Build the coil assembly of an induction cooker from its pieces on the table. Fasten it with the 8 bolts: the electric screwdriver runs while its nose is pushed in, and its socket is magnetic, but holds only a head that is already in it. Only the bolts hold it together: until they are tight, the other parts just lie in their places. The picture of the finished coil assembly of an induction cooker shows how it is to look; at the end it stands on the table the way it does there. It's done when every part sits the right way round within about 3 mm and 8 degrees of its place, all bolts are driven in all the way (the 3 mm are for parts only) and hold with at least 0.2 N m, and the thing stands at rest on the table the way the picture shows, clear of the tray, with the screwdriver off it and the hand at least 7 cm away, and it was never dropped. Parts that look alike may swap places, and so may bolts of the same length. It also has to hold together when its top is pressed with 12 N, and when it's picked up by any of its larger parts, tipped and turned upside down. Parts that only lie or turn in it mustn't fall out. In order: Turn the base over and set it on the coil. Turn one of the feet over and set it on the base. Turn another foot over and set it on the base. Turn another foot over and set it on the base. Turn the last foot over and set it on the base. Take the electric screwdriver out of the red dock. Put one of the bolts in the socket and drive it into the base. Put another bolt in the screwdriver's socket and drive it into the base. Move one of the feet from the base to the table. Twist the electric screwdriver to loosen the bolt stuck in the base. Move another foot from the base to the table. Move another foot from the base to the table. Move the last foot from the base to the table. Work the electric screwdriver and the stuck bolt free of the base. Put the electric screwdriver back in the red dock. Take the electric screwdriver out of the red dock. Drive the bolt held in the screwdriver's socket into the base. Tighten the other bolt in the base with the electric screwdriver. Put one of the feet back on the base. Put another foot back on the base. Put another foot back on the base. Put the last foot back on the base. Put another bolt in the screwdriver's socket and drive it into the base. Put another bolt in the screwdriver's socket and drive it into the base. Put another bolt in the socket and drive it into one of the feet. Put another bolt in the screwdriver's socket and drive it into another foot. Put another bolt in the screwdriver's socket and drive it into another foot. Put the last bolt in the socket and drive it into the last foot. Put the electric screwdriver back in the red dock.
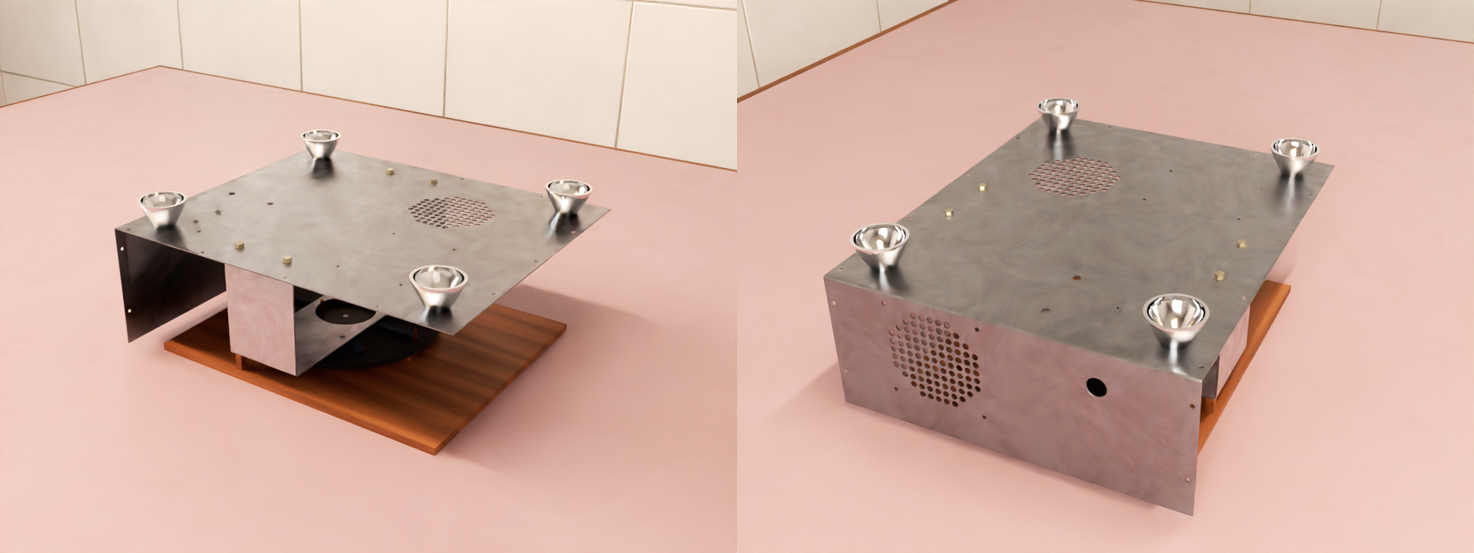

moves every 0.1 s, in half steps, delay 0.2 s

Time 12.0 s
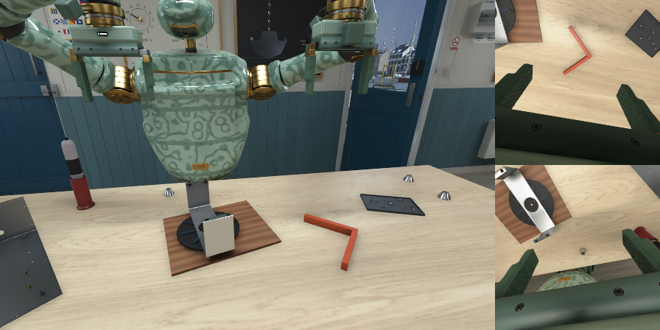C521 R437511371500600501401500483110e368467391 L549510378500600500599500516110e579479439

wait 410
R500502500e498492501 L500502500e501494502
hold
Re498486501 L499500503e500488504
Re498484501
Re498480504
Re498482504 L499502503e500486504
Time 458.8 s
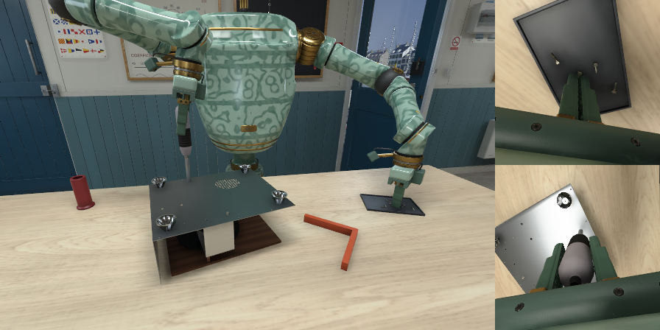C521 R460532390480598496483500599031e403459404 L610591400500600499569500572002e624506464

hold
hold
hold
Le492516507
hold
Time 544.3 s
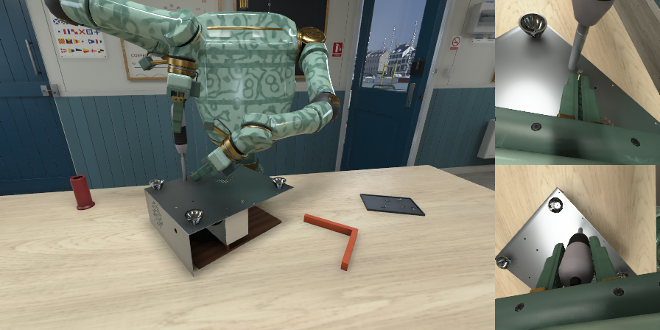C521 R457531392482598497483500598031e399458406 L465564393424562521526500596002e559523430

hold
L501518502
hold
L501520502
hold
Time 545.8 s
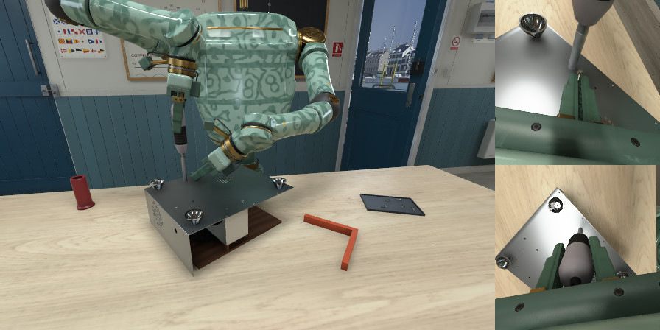C521 R457531392482598497483500598031e399458406 L465564393424562521527500596002e559523430

hold
hold
hold
hold
hold
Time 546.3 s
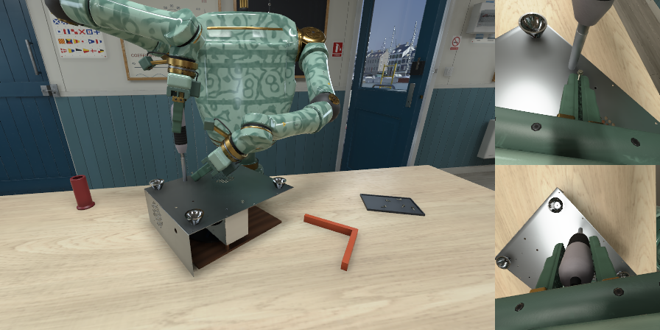C521 R457531392482598497483500598031e399458406 L465564393424562521527500596002e559523430

hold
hold
hold
hold
hold
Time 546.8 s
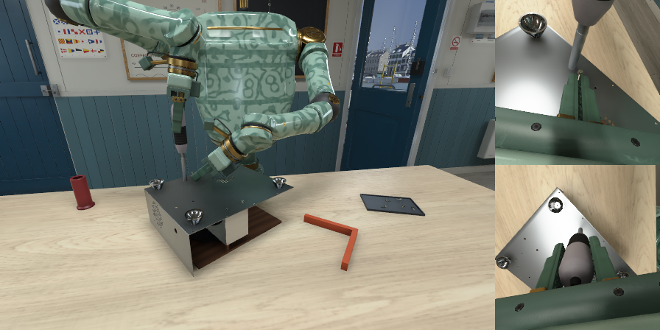C521 R457531392482598497483500598031e399458406 L465564393424562521527500596002e559523430

hold
hold
hold
hold
hold
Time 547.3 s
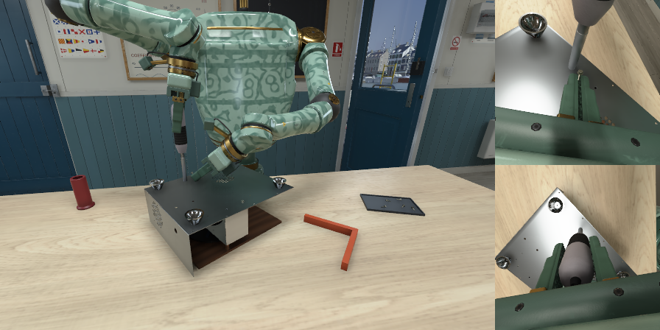C521 R457531392482598497483500598031e399458406 L465564393424562521527500596002e559523430

hold
hold
hold
hold
hold
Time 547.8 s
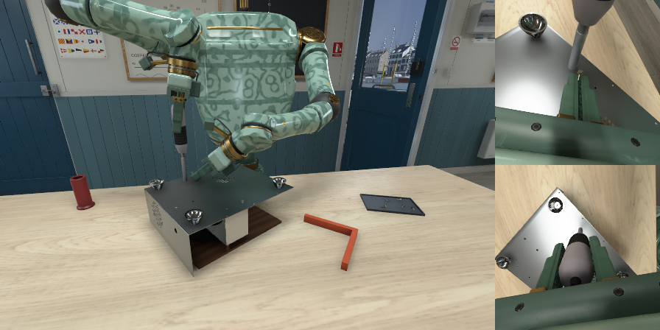C521 R457531392482598497483500598031e399458406 L465564393424562521527500596002e559523430

hold
hold
hold
hold
hold
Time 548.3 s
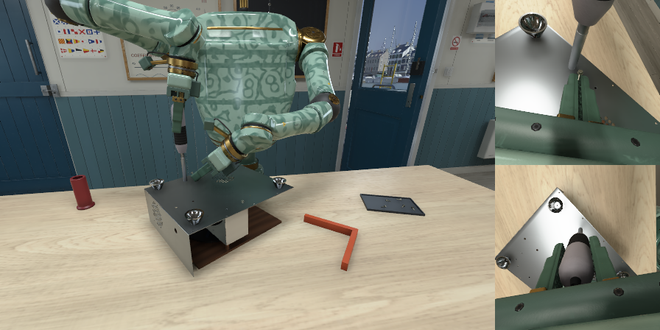C521 R457531392482598497483500598031e399458406 L465564393424562521527500596002e559523430

hold
hold
hold
R500496500
hold
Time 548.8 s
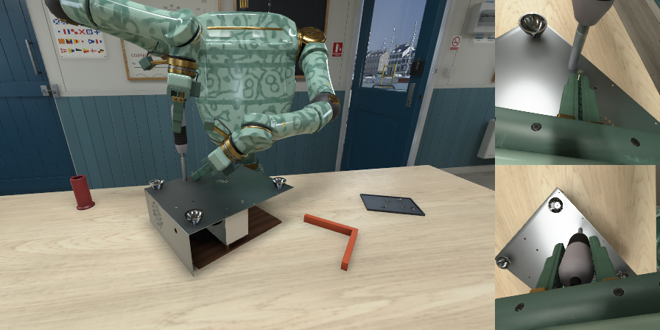C521 R457531392482598497483500598031e399458406 L465564393424562521527500596002e559523430

R500494500
hold
R500492500
hold
R500490500
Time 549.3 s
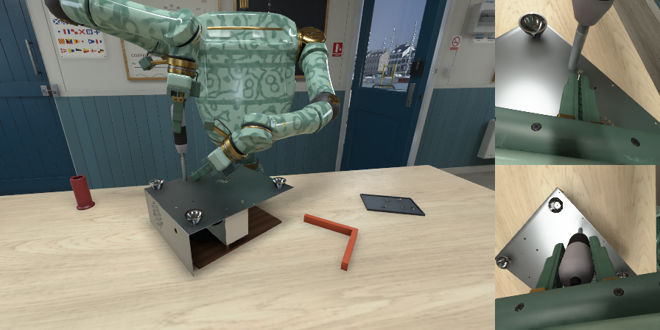C521 R457531392482598497483500598031e399458406 L465564393424562521527500596002e559523430

hold
R500488500
hold
R500486500
hold
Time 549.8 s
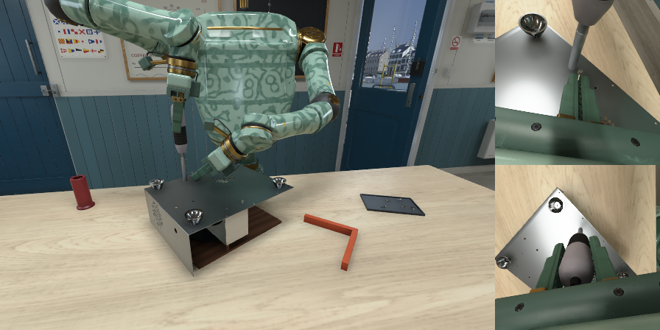C521 R457531392482598497483500598031e399458407 L465564393424562521527500596002e559523430

R501484502
hold
R500498500
hold
hold
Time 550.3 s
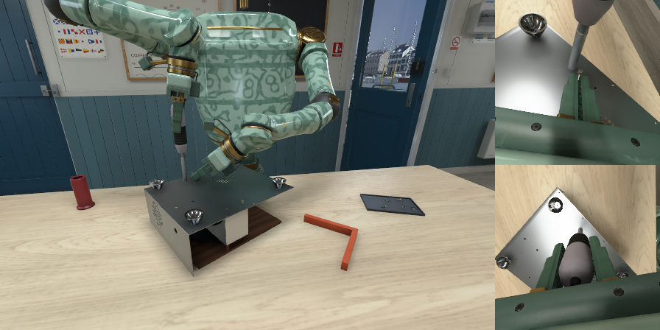C521 R457531392482598497483500598031e399458406 L465564393424562521527500596002e559523430

hold
hold
hold
hold
hold
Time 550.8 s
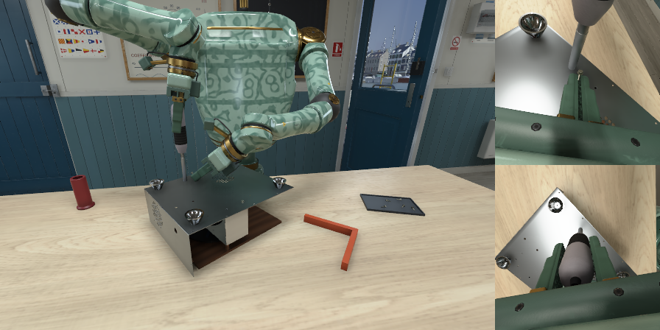C521 R457531392482598497483500598031e399458406 L465564393424562521526500596002e559523430

hold
hold
hold
hold
hold
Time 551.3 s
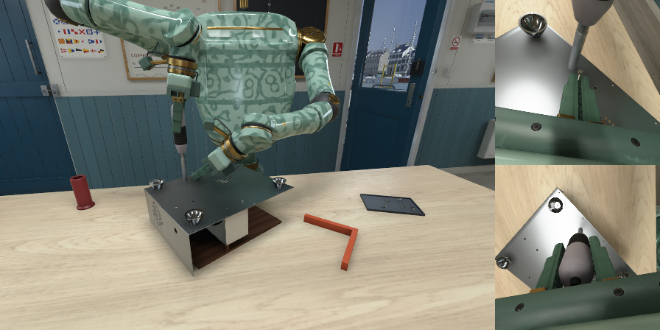C521 R457531392482598497483500598031e399458406 L465564393424562521526500596002e559523430

hold
hold
hold
hold
hold
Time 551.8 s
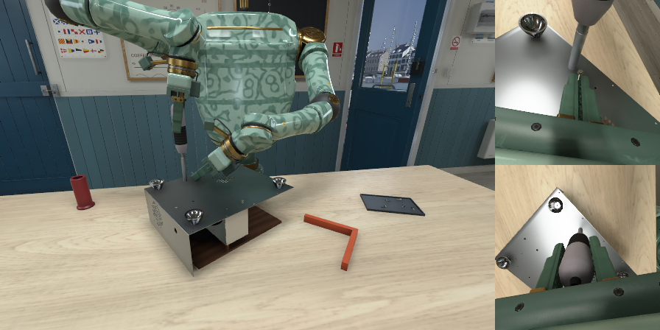C521 R457531392482598497483500598031e399458406 L465564393424562521526500596002e559523430

hold
hold
hold
hold
hold
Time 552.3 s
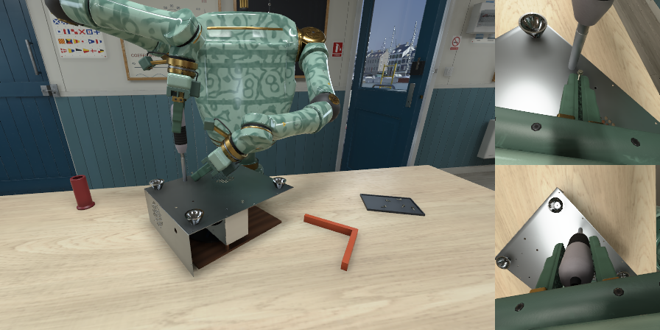C521 R457531392482598497483500598031e399458406 L465564393424562521526500596002e559523430

hold
hold
hold
hold
hold
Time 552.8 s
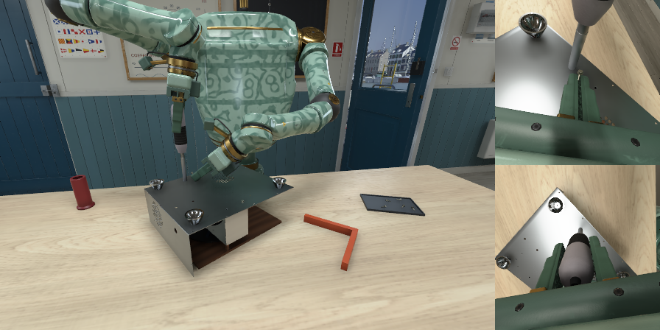C521 R457531392482598497483500598031e399458406 L465564393424562521526500596002e559523430

hold
hold
hold
hold
hold
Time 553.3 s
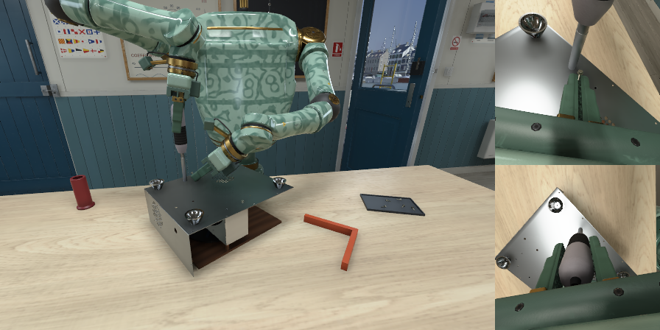C521 R457531392482598497483500598031e399458406 L465564393424562521526500596002e559523430

hold
hold
hold
hold
hold
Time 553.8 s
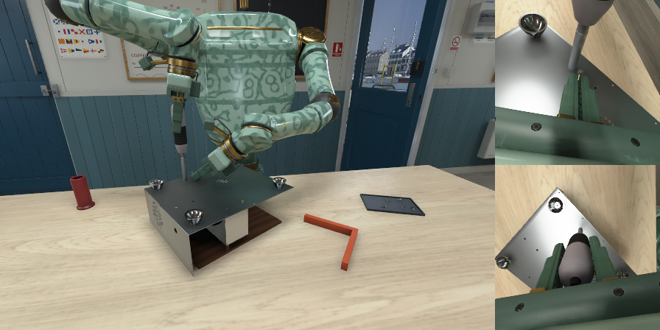C521 R457531392482598497483500598031e399458406 L465564393424562521526500596002e559523430

hold
hold
hold
hold
hold
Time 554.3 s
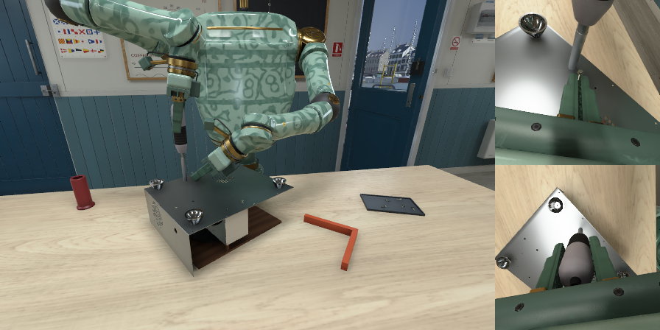C521 R457531392482598497483500598031e399458406 L465564393424562521526500596002e559523430

hold
hold
hold
hold
hold
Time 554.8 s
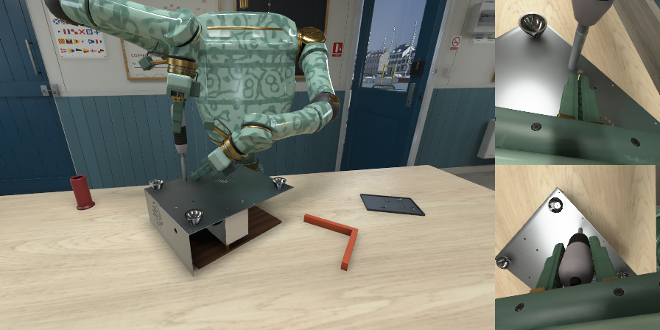C521 R457531392482598497483500598031e399458406 L465564393424562521526500596002e559523430

hold
hold
hold
hold
hold
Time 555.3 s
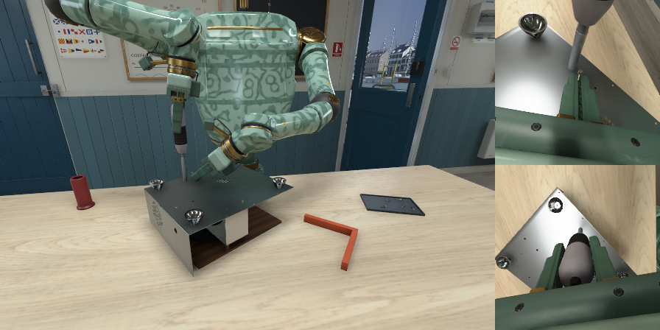C521 R457531392482598497483500598031e399458406 L465564393424562521526500596002e559523430

hold
hold
hold
hold
hold
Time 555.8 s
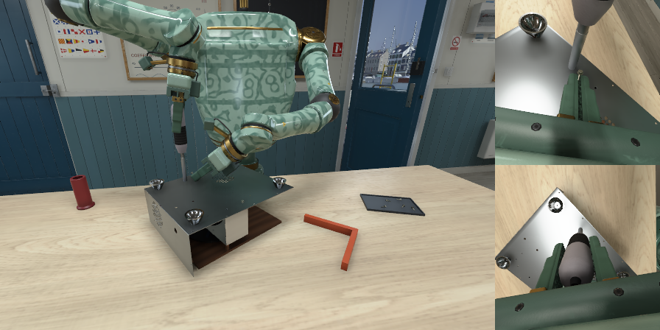C521 R457531392482598497483500598031e399458406 L465564393424562521526500596002e559523430

hold
hold
hold
hold
hold
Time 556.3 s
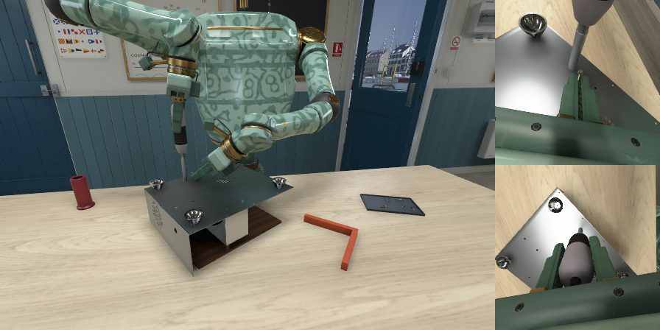C521 R457531392482598497483500598031e399458406 L465564393424562521526500596002e559523430

hold
hold
hold
hold
hold
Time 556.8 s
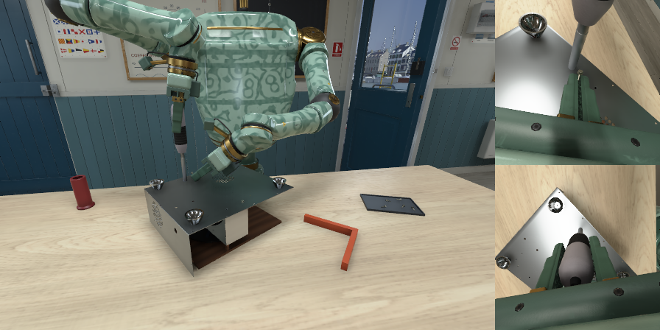C521 R457531392482598497483500598031e399458406 L465564393424562521526500596002e559523430

hold
hold
hold
hold
hold
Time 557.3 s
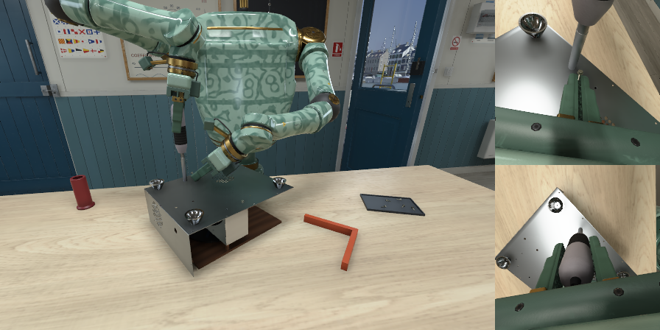C521 R457531392482598497483500598031e399458406 L465564393424562521526500596002e559523430

hold
hold
hold
hold
hold
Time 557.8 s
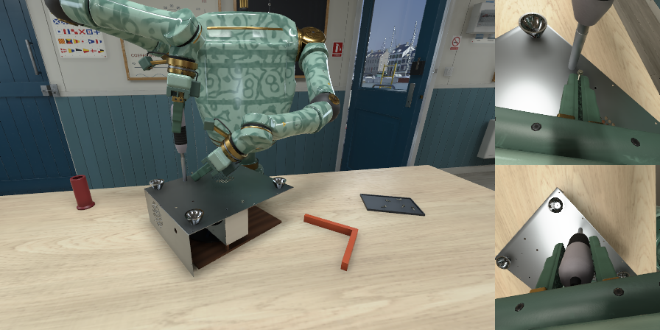C521 R457531392482598497483500598031e399458406 L465564393424562521526500596002e559523430

hold
hold
hold
hold
hold
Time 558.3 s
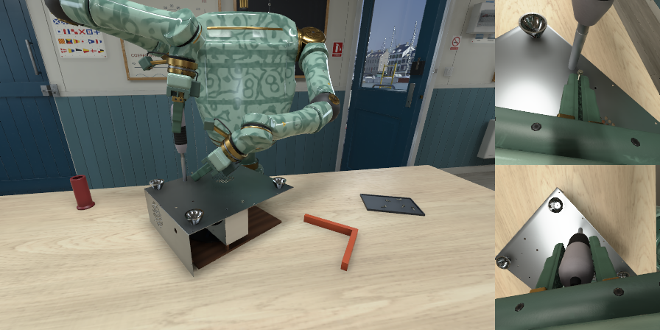C521 R457531392482598497483500598031e399458406 L465564393424562521526500596002e559523430

hold
hold
hold
hold
hold
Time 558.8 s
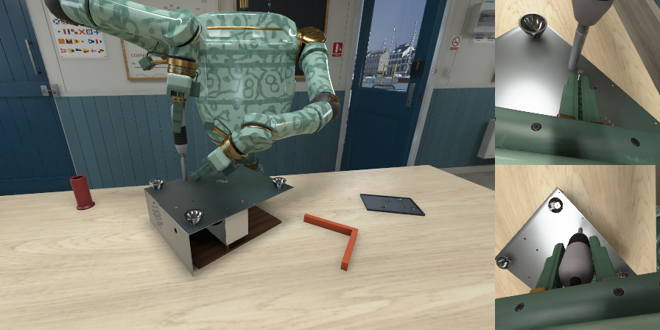C521 R457531392482598497483500598031e399458406 L465564393424562521526500596002e559523430

hold
hold
hold
hold
hold
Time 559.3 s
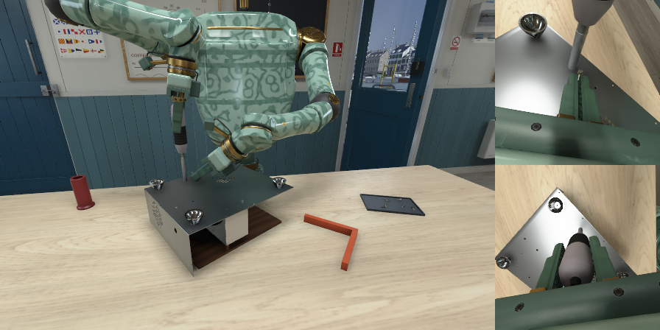C521 R457531392482598497483500598031e399458406 L465564393424562521526500596002e559523430

hold
hold
hold
hold
hold
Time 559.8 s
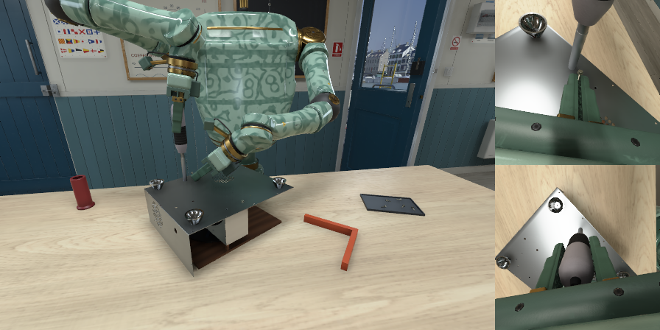C521 R457531392482598497483500598031e399458406 L465564393424562521526500596002e559523430

hold
hold
hold
hold
hold
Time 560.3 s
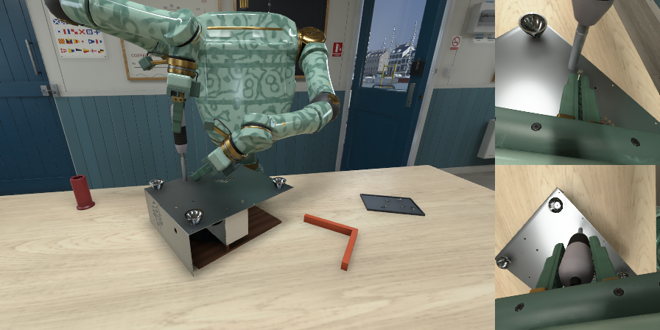C521 R457531392482598497483500598031e399458406 L465564393424562521526500596002e559523430

hold
hold
hold
hold
hold
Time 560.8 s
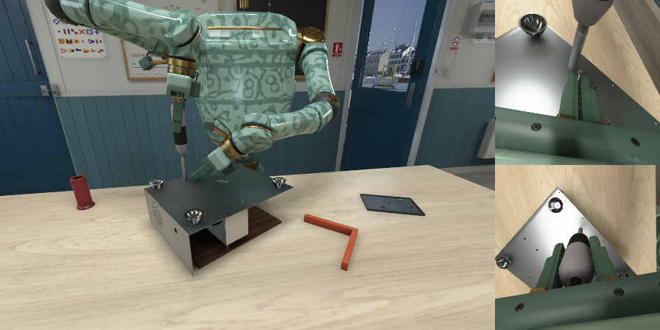C521 R457531392482598497483500598031e399458406 L465564393424562521526500596002e559523430

hold
hold
hold
hold
hold
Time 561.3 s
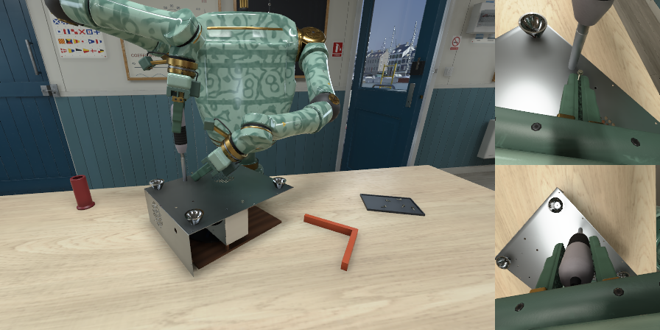C521 R457531392482598497483500598031e399458406 L465564393424562521526500596002e559523430

hold
hold
hold
hold
R500496500
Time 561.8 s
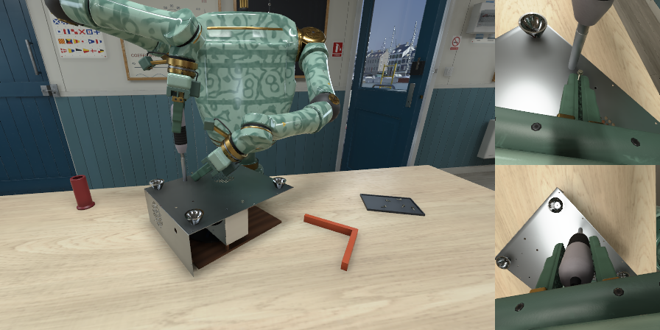C521 R457531392482598497483500598031e399458406 L465564393424562521526500596002e559523430

hold
R500494500
R500494500500498500500
R500492500500496500500
R500492500500494500500
